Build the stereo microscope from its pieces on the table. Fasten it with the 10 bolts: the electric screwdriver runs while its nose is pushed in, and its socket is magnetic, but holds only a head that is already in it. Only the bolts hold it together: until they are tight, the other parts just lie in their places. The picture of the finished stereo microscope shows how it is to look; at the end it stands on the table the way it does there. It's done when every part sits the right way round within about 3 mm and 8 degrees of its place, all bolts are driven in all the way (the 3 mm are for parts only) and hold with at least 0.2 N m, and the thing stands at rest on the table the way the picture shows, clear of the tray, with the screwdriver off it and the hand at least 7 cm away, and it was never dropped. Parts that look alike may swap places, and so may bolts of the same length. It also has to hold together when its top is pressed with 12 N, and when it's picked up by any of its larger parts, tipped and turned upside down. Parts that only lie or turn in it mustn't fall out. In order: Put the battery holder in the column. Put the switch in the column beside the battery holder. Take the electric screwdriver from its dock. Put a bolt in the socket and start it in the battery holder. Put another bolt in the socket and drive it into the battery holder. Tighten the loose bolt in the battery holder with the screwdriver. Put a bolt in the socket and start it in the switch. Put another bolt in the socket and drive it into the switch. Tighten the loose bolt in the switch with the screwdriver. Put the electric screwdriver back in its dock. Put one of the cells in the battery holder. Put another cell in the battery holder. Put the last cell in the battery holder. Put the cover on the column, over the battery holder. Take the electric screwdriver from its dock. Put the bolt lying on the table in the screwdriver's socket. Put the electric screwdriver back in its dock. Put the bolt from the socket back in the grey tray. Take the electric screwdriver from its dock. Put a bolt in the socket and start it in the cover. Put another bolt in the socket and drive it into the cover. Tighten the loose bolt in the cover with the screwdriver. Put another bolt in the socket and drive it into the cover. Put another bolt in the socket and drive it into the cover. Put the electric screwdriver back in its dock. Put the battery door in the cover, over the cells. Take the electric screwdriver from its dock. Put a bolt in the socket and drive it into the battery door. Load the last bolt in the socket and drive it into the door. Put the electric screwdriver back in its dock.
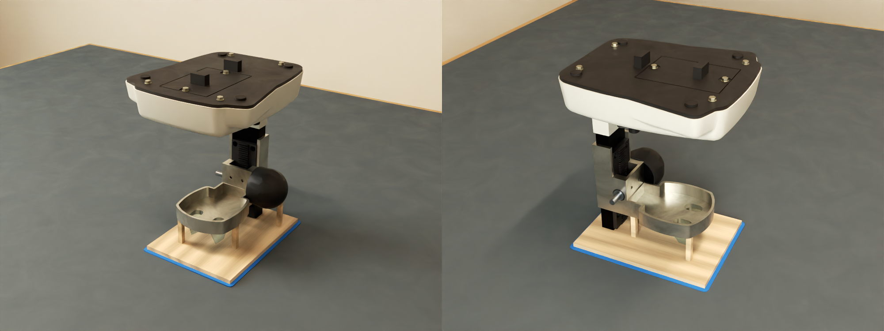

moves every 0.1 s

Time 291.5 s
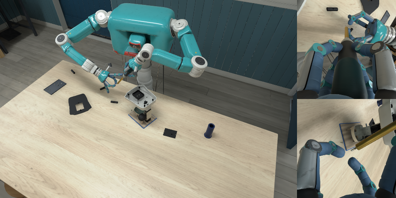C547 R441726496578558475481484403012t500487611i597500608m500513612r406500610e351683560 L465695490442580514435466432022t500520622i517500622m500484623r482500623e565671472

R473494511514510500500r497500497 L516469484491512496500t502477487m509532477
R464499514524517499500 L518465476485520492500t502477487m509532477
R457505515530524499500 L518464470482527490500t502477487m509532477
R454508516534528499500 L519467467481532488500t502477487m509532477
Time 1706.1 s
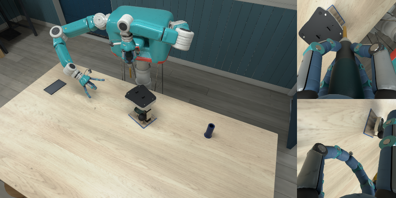C547 R405740500574563478512455412000t500496611i580500620m500506611r425500622e340676572 L470667484501600499420501561022t500517622i520500623m500482623r484500623e540627470

R498493503526523485500 Lt501478486i466501476m506532477r528501480
R498495502519516489500 Lt501478486i466501476m506532477r528501480
R499497502510508494500 Lt501478487i466501477m506532478r528501481
Lt501478487i466501477m506532478r528501481
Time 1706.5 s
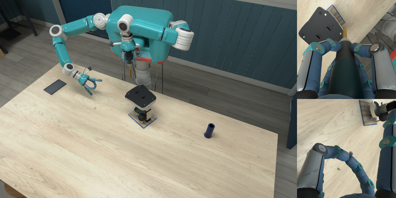C547 R404738500578558476483482403000t500496611i580500620m500506611r425500622e340675574 L470667484501600499420501561022t500517622i520500623m500482623r484500623e540627470

R501498501 Lt501478487i466501477m506532478r528501481
Lt501478487i466501476m506532478r528501481
Lt501478487i466501476m506532478r528501481
Lt501478486i466501476m506532477r528501480
Rt500512489m500481481 L496501502501500503500t501478486i466501476m506532477r528501480
Rt500513488m500479479 L485508505503500508500t501478487i466501477m506532478r528501481
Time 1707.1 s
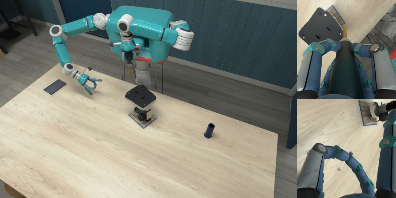C547 R404738500578557476482483403000t500496611i581500620m500506611r425500622e340675574 L469667484499600500420499561022t500517622i520500623m500482623r484500623e540628470

L474516508505500513500t501478487i466501477m506532478r528501481
L464523509507500518500t501478487i466501477m506532478r528501481
L459527510508501522500t501478487i466501476m506532478r528501481
L458527512508501523500t501478487i466501476m506532478r528501481
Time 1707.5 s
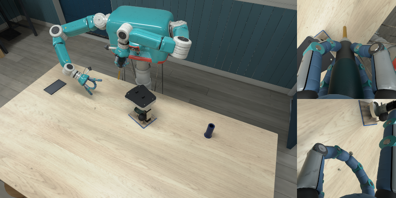C547 R404738500578557476483483403000t500496611i581500620m500506611r425500622e340675574 L454677488474596510424474560022t500517622i520500623m500482623r484500623e538639467

L458528512508500522500t501478486i466501476m506532477r528501480
Rt500511490m500481482 L458530511507500520500t501478486i466501476m506532477r528501480e491539498
Rt500509492i505500497m500484486r498500499e500497498 L463532510506500515500t501478487i466501477m506532478r528501481
Rt500506495i506500496m500488490r496500498 L470533509503500508500t501478487i466501477m506532478r528501481
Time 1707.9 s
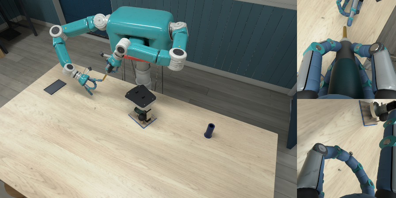C547 R404738501578557476483484403000t500496611i581500620m500506611r425500622e339674574 L436691492449584519435448555022t500517622i520500623m500482623r484500623e533656466

Rt500504497i507500495m500492494r493500497 L475530509t501478487i466501476m506532478r528501481
Rt500502498i507500495m500494495r492500496 L479529509t501478487i466501476m506532478r528501481
Ri507500495r492500495 L483521507t501478487i466501476m506532478r528501481
Ri507500495r493500496 L491513504t501478487i466501476m506532478r528501481
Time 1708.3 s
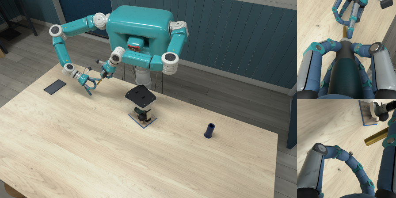C547 R404738500578557476483483403000t500496611i587500616m500506611r417500618e340674573 L426704495447583520436446555022t500517622i520500623m500482623r484500623e525663468

Ri506500496r494500496 L497505503t501478487i466501476m506532478r528501481
Rm500495496 Lt501478487i466501476m506532478r528501481
L500498501t501478487i466501476m506532478r528501481
Lt501478487i466501476m506532478r528501481
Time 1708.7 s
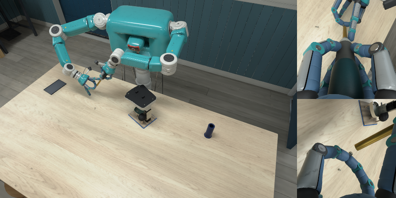C547 R404738500578557476483483403000t500496611i591500613m500506611r411500614e340674573 L425706496447582520436446555022t500517622i520500623m500482623r484500623e524664468

Ri502500498 Lt501478487i466501476m506532478r528501481
Lt501478487i466501476m506532478r528501481
Lt501478487i466501476m506532478r528501481
Rr499500500 Lt501478487i466501476m506532478r528501481
Lt501478487i466501476m506532478r528501481
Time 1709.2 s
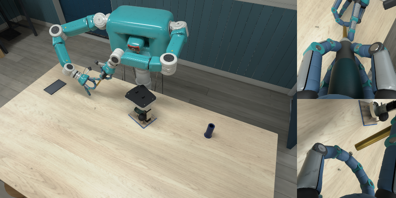C547 R404738500578557476483483403000t500496611i589500615m500506611r410500614e340674573 L425706496447583520436446555022t500517622i520500623m500482623r484500623e524664468

Lt501478487i466501476m506532478r528501481
Rr499500499 Lt501478487i466501476m506532478r528501481
Rr498500498 Lt501478487i466501476m506532478r528501481
Lt501478487i466501476m506532478r528501481
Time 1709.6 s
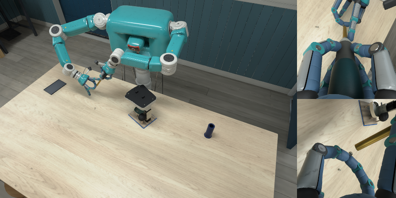C547 R404738500578557476483483403000t500496611i589500615m500506611r410500614e340674573 L425706496447583520436446555022t500517622i520500623m500482623r484500623e524664468

Lt501478487i466501476m506532478r528501481
Lt501478487i466501476m506532478r528501481
Lt501478487i466501476m506532478r528501481
Lt501478487i466501476m506532478r528501481
Lt501478487i466501476m506532478r528501481
Lt501478487i466501476m506532478r528501481
Lt501478487i466501476m506532478r528501481
Lt501478487i466501476m506532478r528501481
Lt501478487i466501476m506532478r528501481
Lt501478487i466501476m506532478r528501481
Lt501478487i466501476m506532478r528501481
Lt501478487i466501476m506532478r528501481
Lt501478487i466501476m506532478r528501481
Lt501478487i466501476m506532478r528501481
Lt501478487i466501476m506532478r528501481
Lt501478487i466501476m506532478r528501481
Lt501478487i466501476m506532478r528501481
Lt501478487i466501476m506532478r528501481
Lt501478487i466501476m506532478r528501481
Lt501478487i466501476m506532478r528501481
Lt501478487i466501476m507532478r528501481
Lt501478486i466501476m507532477r528501480
Lt501478486i466501476m507532477r528501480
Lt501478487i466501477m507532478r528501481
Lt501478487i466501477m507532478r528501481
Lt501478487i466501476m507532478r528501481
Lt501478487i466501476m507532478r528501481
Lt501478487i466501476m507532478r528501481
Lt501478486i466501476m507532477r528501480
Lt501478486i466501476m507532477r528501480
Lt501478487i466501477m507532478r528501481
Lt501478487i466501477m507532478r528501481
Lt501478487i466501476m507532478r528501481
Lt501478487i466501476m507532478r528501481
Lt501478486i466501476m507532477r528501480
Lt501478487i466501477m507532478r528501481
Lt501478487i466501477m507532478r528501481
Lt501478487i466501477m507532478r528501481
Lt501478487i466501476m507532478r528501481
Lt501478487i466501476m507532478r528501481
Lt501478486i466501476m507532477r528501480
Lt501478487i466501477m507532478r528501481
Lt501478487i466501477m507532478r528501481
Lt501478487i466501477m507532478r528501481
Lt502478487i466501476m507532478r528501481
Lt502478487i466501476m507532478r528501481
Lt502478486i466501476m507532477r528501480
Lt502478487i466501477m507532478r528501481
Lt502478487i466501477m507532478r528501481
Lt502478487i466501477m507532478r528501481
L499499500t502478487i466501476m507532477r528501481
L497500498t502478487i466501476m507532477r528501481
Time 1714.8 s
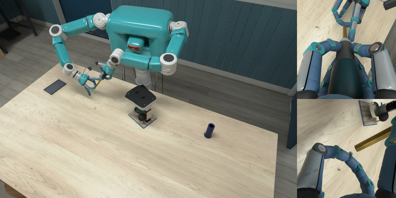C547 R404738500578557476483483403000t500496611i589500614m500506611r410500614e340674573 L425706495447583520436446555022t500517622i520500623m500482623r484500623e524664469

L497501498t502478487i466501477m507532478r528501481
L497501500t502478487i466501477m507532478r528501481
Lt502478487i466501477m507532478r528501481
Lt502478486i466501476m507532477r528501480
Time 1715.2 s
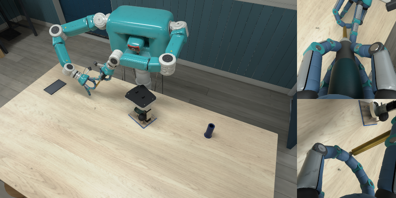C547 R404738500578557476483483403000t500496611i590500614m500506611r410500614e340674573 L424707495447583520436446555022t500517622i520500623m500482623r484500623e523665469

Lt502478487i466501476m507532477r528501481
Lt502478487i466501477m507532478r528501481
Lt502478487i466501477m507532478r528501481
Lt502478487i466501477m507532478r528501481
Lt502478487i466501476m507532477r528501481
Lt502478487i466501476m507532477r528501481
Lt502478487i466501477m507532478r528501481
Lt502478487i466501477m507532478r528501481
Lt502478487i466501477m507532478r528501481
Lt502478487i466501476m507532477r528501481
Lt502478487i466501476m507532477r528501481
Lt502478487i466501477m507532478r528501481
L499498501t502478487i466501477m507532478r528501481
L499499501t502478487i466501477m507532478r528501481
L499500501t502478487i466501476m507532477r528501481
Lt502478487i466501476m507532477r528501481
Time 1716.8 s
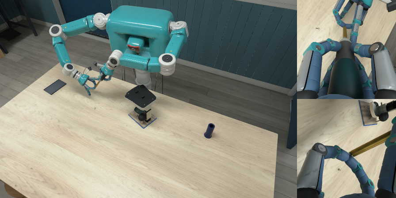C547 R404738500578557476483483403000t500496611i590500614m500506611r410500614e340674573 L423708495447583520436446555022t500517622i520500623m500482623r484500623e522665469

L500499501t502478487i466501477m507532478r528501481
Lt502478487i466501477m507532478r528501481
L500498502t502478487i466501476m507532477r528501481
Lt502478487i466501477m507532478r528501481
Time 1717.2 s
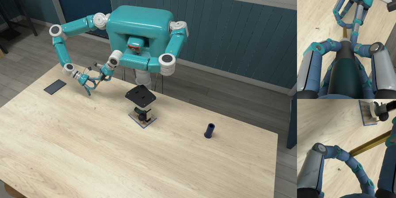C547 R404738500578557476483483403000t500496611i590500614m500506611r410500614e340674573 L423708495447583520436446555022t500517622i520500623m500482623r484500623e522665469

L501498502t502478487i466501477m507532478r528501481
Rm500494496 L501498502t502478487i466501477m507532478r528501481
Lt502478487i466501477m507532478r528501481
Lt502478487i466501477m507532478r528501481
Lt502478487i466501477m507532478r528501481
Lt502478487i466501477m507532478r528501481
Rm500495496 Lt502478487i466501477m507532478r528501481
Lt502478487i466501477m507532478r528501481
Lt502478487i466501477m507532478r528501481
Lt502478487i466501477m507532478r528501481
Lt502478487i466501477m507532478r528501481
Lt502478487i466501477m507532478r528501481
Lt502478487i466501477m507532478r528501481
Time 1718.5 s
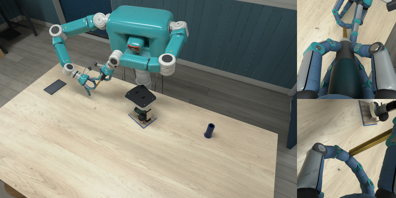C547 R404738500578557476483483403000t500496611i591500613m500505611r409500613e340674573 L423708495447583520436446555022t500517622i520500623m500482623r484500623e522665469

Lt502478487i466501477m507532478r528501481
Lt502478487i466501477m507532478r528501481
Lt502478487i466501477m507532478r528501481
Lt502478487i466501477m507532478r528501481
Lt502478487i466501477m507532478r528501481
Lt502478487i466501477m507532478r528501481
Lt502478487i466501477m507532478r528501481
Lt502478487i466501477m507532478r528501481
Lt502478487i466501477m507532478r528501481
Lt502478487i466501477m507532477r528501481
Lt502478487i466501477m507532477r528501481
Lt502478487i466501477m507532478r528501481
Lt502478487i466501477m507532478r528501481
Lt502478487i466501477m507532478r528501481
Lt502478487i466501477m507532477r528501481
Lt502478487i466501477m507532477r528501481
Lt502478487i466501477m507532477r528501481
Lt502478487i466501477m507532478r528501481
Lt502478487i466501477m507532478r528501481
Lt502478487i466501477m507532477r528501481
Lt502478487i466501477m507532477r528501481
L500497501504493499500t502478487i466501477m507532477r528501481
L500497502510484497500t502478487i466501477m507532477r528501481
L499497502514478496500t502478487i466501476m507532477r528501480
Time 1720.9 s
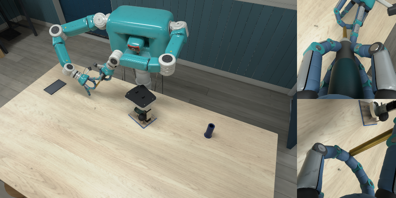C547 R404738500578557476483483403000t500496611i591500613m500505611r409500613e340674573 L423708495447582520430444544022t500517622i520500623m500482623r484500623e522666469

L499497502514477496500t502478487i466501477m507532477r528501481
L500498501510484497500t502478487i466501477m507532477r528501481
L500498501504493499500t502478487i466501477m507532477r528501481
Lt502478487i466501477m507532477r528501481
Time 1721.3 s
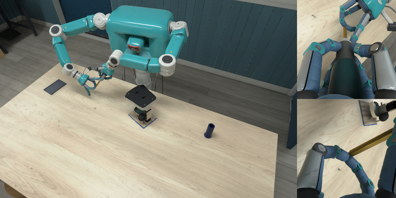C547 R404738500578557476483483403000t500496611i591500613m500505611r409500613e340674573 L423708495446582519420443517022t500517622i520500623m500482622r484500623e523667469

Lt502478487i466501476m507532477r528501480
Lt502478487i466501477m507532477r528501481
Lt502478487i466501477m507532477r528501481
Lt502478487i466501477m507532477r528501481
Lt502478487i466501477m507532477r528501481
Lt502478487i466501477m507532477r528501481
Lt502478487i466501477m507532477r528501481
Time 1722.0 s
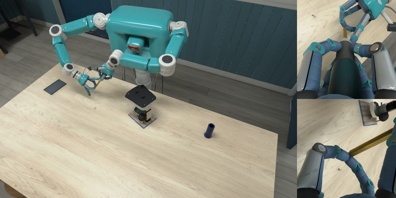C547 R404738500578557476483483403000t500496611i591500613m500505611r409500613e340674573 L423708495446582519420443517022t500517622i520500623m500482622r484500623e522667469

Lt502478487i466501477m507532477r528501481
Lt502478487i466501477m507532477r528501481
Lt502478487i466501477m507532477r528501481
Lt502478487i466501477m507532477r528501481
Lt502478487i466501477m507532477r528501481
Lt502478487i466501477m507532477r528501481
Lt502478487i466501477m507532477r528501481
Lt502478487i466501477m507532477r528501481
Lt502478487i466501477m507532477r528501481
Lt502478487i466501477m507532477r528501481
Lt502478487i466501477m507532477r528501481
Lt502478487i466501477m507532477r528501481
Lt502478487i466501477m507532477r528501481
Lt502478487i466501477m507532477r528501481
Lt502478487i466501477m507532477r528501481
Lt502478487i466501477m507532477r528501481
Lt502478487i466501477m507532477r528501481
Lt502478487i466501477m507532477r528501481
Lt502478487i466501477m507532477r528501481
Lt502478487i466501477m507532477r528501481
Lt502478487i466501477m507532477r528501481
Lt502478487i466501477m507532477r528501481
L500498501504494499500t502478487i466501477m507532477r528501481
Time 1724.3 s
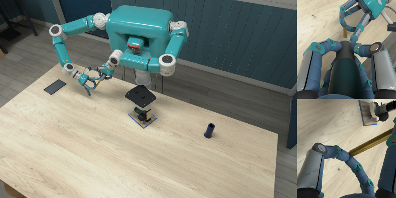C547 R404738500578557476483483403000t500496611i591500613m500505611r409500613e340674573 L423708495446582519420443518022t500517622i520500623m500482622r484500623e522667469

L500498502509486498500t502478487i466501477m507532477r528501481
L500498502511482497500t502478487i466501477m507532477r528501481
L500498501512481497500t502478487i467501477m507532477r528501480
L500498501509486498500t502478487i466501477m507532477r528501481
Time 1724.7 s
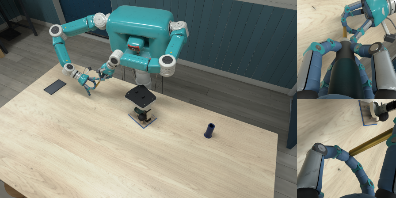C547 R404738500578557476483483403000t500496611i591500613m500505611r409500613e340674573 L423708496445582518416445493022t500517622i520500623m500482622r484500623e523668469

Lt502478487i466501477m507532477r528501481
Lt502478487i466501477m507532477r528501481
Lt502478487i467501477m507532477r528501480
Lt502478487i467501477m507532477r528501480
Lt502478487i466501477m507532477r528501481
Lt502478487i466501477m507532477r528501481
Lt502478487i466501477m507532477r528501481
Lt502478487i467501477m507532477r528501480
Lt502478487i467501477m507532477r528501480
Lt502478487i466501477m507532477r528501481
Lt502478487i466501477m507532477r528501481
Lt502478487i466501477m507532477r528501481
Lt502478487i467501477m507532477r528501480
Lt502478487i467501477m507532477r528501480
Lt502478487i466501477m507532477r528501481
Lt502478487i466501477m507532477r528501481
Lt502478487i466501477m507532477r528501481
Lt502478487i467501477m507532477r528501480
Lt502478487i467501477m507532477r528501480
Lt502478487i466501477m507532477r528501481
Lt502478487i466501477m507532477r528501481
Lt502478487i466501477m507532477r528501481
Lt502478487i467501477m507532477r528501480
Lt502478487i467501477m507532477r528501480
Lt502478487i466501477m507532477r528501481
Lt502478487i466501477m507532477r528501481
Lt502478487i466501477m507532477r528501481
Rm500494495 Lt502478487i467501477m507532477r528501480
Lt502478487i467501477m507532477r528501480
Lt502478487i466501477m507532477r528501481
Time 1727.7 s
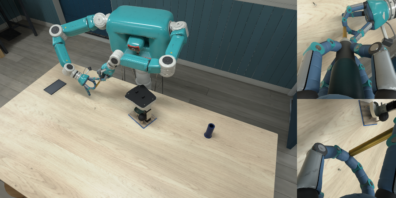C547 R404738500578557476483483403000t500496611i591500613m500505611r409500613e340674573 L423708496445581518417447483022t500517622i520500623m500481622r484500623e523668469

Lt502478487i466501477m507532477r528501481
Lt502478487i466501477m507532477r528501481
Lt502478487i467501477m507532477r528501480
Lt502478487i467501477m507532477r528501480
Lt502478487i467501477m507532477r528501481
Lt502478487i466501477m507532477r528501481
Lt502478487i466501477m507532477r528501481
Lt502478487i466501477m507532477r528501481
Lt502478487i467501477m507532477r528501480
Lt502478487i467501477m507532477r528501480
Lt502478487i467501477m507532477r528501481
Rt500502499 Lt502478487i466501477m507532477r528501481
Lt502478487i466501477m507532477r528501481
Lt502478487i467501477m507532477r528501481
Lt502478487i467501477m507532477r528501480
Lt502478487i467501477m507532477r528501481
Lt502478487i466501477m507532477r528501481
Lt502478487i466501477m507532477r528501481
Lt502478487i467501477m507532477r528501481
Rt500501500i501500499m500497498r499500499 Lt502478487i467501477m507532477r528501480
Rt500499500i501500500m500501500r499500500 Lt502478487i467501477m507532477r528501481
Rt500498500m500502500 Lt502478487i466501477m507532477r528501481
Rt500497500m500503500 Lt502478487i467501477m507532477r528501481
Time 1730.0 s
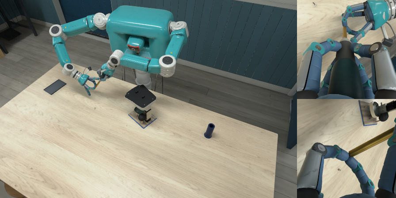C547 R404738500578557476483483403000t500495611i591500613m500506611r409500613e340674573 L423708496445581518417447483022t500517622i520500623m500482623r484500623e523668469

Rt500496500i501500500m500504500r499500500 Lt502478487i467501477m507532477r528501481
Rt500494500i501500499m500506500r499500499 Lt502478487i467501477m507532477r528501481
Rt500495500i503500498r497500498 Lt502478487i466501477m507532477r528501481
Ri503500497r497500497 Lt502478487i466501477m507532477r528501481
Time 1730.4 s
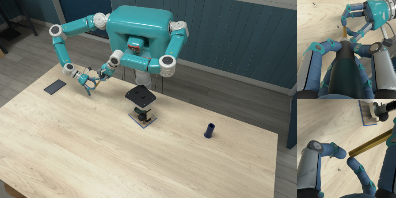C547 R404738500578557476483483403007t500490611i591500613m500510611r409500613e340674573 L423708496444581518417447483022t500517622i520500623m500482623r484500623e523668469

Ri503500497r497500497 Lt502478487i467501477m507532477r528501481
Rt500499500i503500497r497500497 Lt502478487i467501477m507532477r528501480
R500498501i505500496r498500498 L501497501t502478487i467501477m507532477r528501481
R499497501 L502495501t502478487i467501477m507532477r527501481
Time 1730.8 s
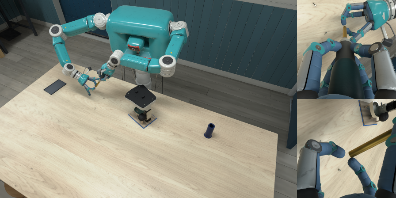C547 R404738500578557476483483403012t500488611i591500613m500513611r409500613e340674573 L423708496444581518417447483022t500517622i520500623m500482623r484500623e523668469

R494494502e498491500 L505491499t502478487i467501477m507532477r527501481
R488491504 L509484497t502478487i466501477m507532477r527501481
R488490505 L516478492498502498500t502478487i466501477m507532477r528501481
R492492504 L524473489495505496500t502478487i467501477m507532477r528501481
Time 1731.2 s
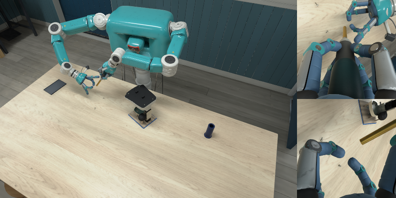C547 R400735501578557476483483403012t500487611i596500609m500513611r410500614e339670575 L427703494446582518416448485022t500517622i520500623m500482623r484500623e526665468

R496494502 L532471485493508494500t502478487i467501477m507532477r528501481
L537469483492511493500t502478487i467501477m507532477r527501481
R500499499499499502500 L539468480491512492500t502478487i466501477m507532477r527501481
R501501498497497504500 L539469478491513490500t502478487i466501477m507532477r527501481
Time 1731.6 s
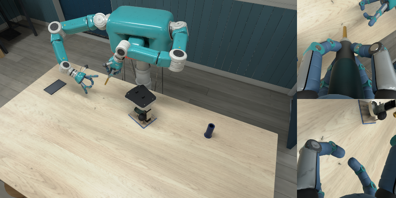C547 R399735501578558476483482403012t500487611i596500609m500513611r410500614e338669575 L442691486456589515410456503022t500517622i520500623m500482623r484500623e536654465

R501505493491491511500 L538469476491513490500t502478487i466501477m507532477r527501481
R502511486485482520500 L537469476492513490500t502478487i466501477m507532477r527501481
R503515481482475526500 L536471476493514490500t502478487i466501477m507532477r527501481
R503516480481471529500 L536472475493514490500t502478487i466501477m507532477r527501481
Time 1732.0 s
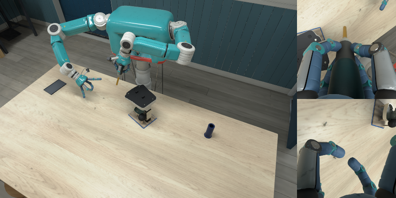C547 R400740496566572481514463408012t500487611i596500609m500513611r410500614e340669567 L458679476473596511408471526022t500517622i520500623m500482623r484500623e544644465

R503516480483468529500 L538478475493515490500t502478487i466501477m507532477r527501481
R503516479486466528500 L541485475493516489500t502478487i466501477m507532477r527501481
R502516478488464527500 L543494474494516488500t502478487i466501477m507532477r527501481
R501517478491463527500 L543499474495516487500t502478487i466501477m507532477r527501481
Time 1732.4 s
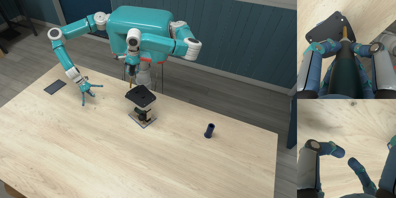C547 R400748487539591489571463440012t500487611i596500609m500513611r410500614e346669549 L476673464490599506413489549022t500517622i520500623m500482622r484500623e551639466

R501518479495462526500 L534503480496513490500t502478487i466501477m507532477r527501481e516490503
R503517479498461524500 L521504489498508494500t502478487i466501477m507532477r527501481
R503514482500466520500 L510502496499504497500t502478487i466501477m507532477r527501481
R503511487501473516500 Lt502478487i466501477m507532477r527501481
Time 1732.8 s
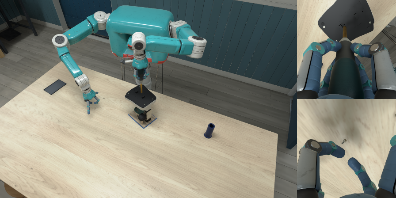C547 R400757478509600499599491490012t500487611i596500609m500513611r410500614e359670532 L487676458501600503420499560022t500517622i520500623m500482622r484500623e556637467

R502506492501483510500 L500499501t502478487i466501477m507532477r527501481
Lt502478487i466501477m507532477r527501481
R500498501500499501500 Lt502478487i466501477m507532477r527501481
Lt502478487i466501477m507532477r527501481
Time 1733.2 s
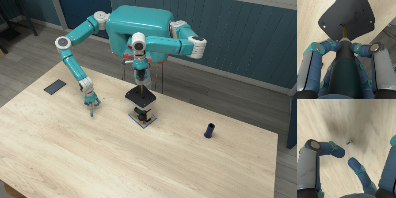C547 R400758476500600501600500506012t500487611i596500609m500513611r410500614e363671528 L487676458502600503420500561022t500517622i520500623m500482622r484500623e556637467

Lt502478487i466501477m507532477r527501481
R501499501 Lt502478487i466501477m507532477r527501481
Lt502478487i466501477m507532477r527501481
Lt502478487i466501477m507532477r527501481
Lt502478487i466501477m507532477r527501481
Lt502478487i466501477m507532477r527501481
Lt502478487i466501477m507532477r527501481
Lt502478487i466501477m507532477r527501481
Lt502478487i466501477m507532477r527501481
Lt502478487i466501477m507532477r527501481
Lt502478487i466501477m507532477r527501481
Lt502478487i466501477m507532477r527501481
Lt502478487i466501477m507532477r527501481
Lt502478487i466501477m507532477r527501481
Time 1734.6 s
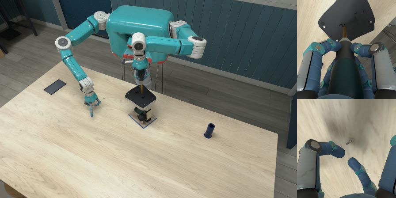C547 R400758476500600501600500506012t500487611i596500609m500513611r410500614e363671528 L487676458502600503420500561022t500517622i520500623m500482622r484500623e556637467

Lt502478487i466501477m507532477r527501481
Lt502478487i466501477m507532477r527501481
Lt502478487i466501477m507532477r527501481
Lt502478487i466501477m507532477r527501481
Lt502478487i466501477m507532477r527501481
Lt502478487i466501477m507532477r527501481
Lt502478487i466501477m507532477r527501481
Lt502478487i466501477m507532477r527501481
Lt502478487i466501477m507532477r527501481
Lt502478487i466501477m507532477r527501481
Lt502478487i466501477m507532477r527501481
Lt502478487i466501477m507532477r527501481
Lt502478487i466501477m507532477r527501481
Lt502478487i466501477m507532477r527501481
Lt502478487i466501477m507532477r527501481
Lt502478487i466501477m507532477r527501481
Lt502478487i466501477m507532477r527501481
Lt502478487i466501477m507532477r527501481
Lt502478487i466501477m507532477r527501481
Lt502478487i466501477m507532477r527501481
Lt502478487i466501477m507532477r527501481
Lt502478487i466501477m507532477r527501481
Lt502478487i466501477m507532477r527501481
Lt502478487i466501477m507532477r527501481
Lt502478487i466501477m507532477r527501481
Lt502478487i466501477m507532477r527501481
Lt502478487i467501477m507532477r527501481
Lt502478487i467501477m507532477r527501481
Lt502478487i466501477m507532477r527501481
Lt502478487i466501477m507532477r527501481
Lt502478487i466501477m507532477r527501481
Lt502478487i467501477m507532477r527501481
Lt502478487i467501477m507532477r527501481
R500502501500501500500 Lt502478487i466501477m507532477r527501481
R500507501500502500500 Lt502478487i466501477m507532477r527501481
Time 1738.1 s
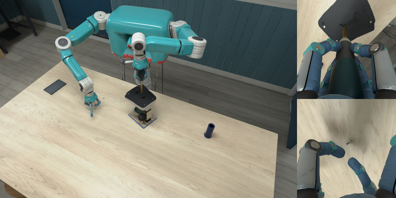C547 R400759476500600501600500505012t500487611i596500609m500513611r410500614e363671528 L487676458502600503420500561022t500517622i520500623m500482622r484500623e556637467

R501513501499503500500 Lt502478487i466501477m507532477r527501481
R501517501499504500500 Lt502478487i467501477m507532477r527501481
R500516501 Lt502478487i467501477m507532477r527501481
R500511501500501500500 Lt502478487i466501477m507532477r527501481
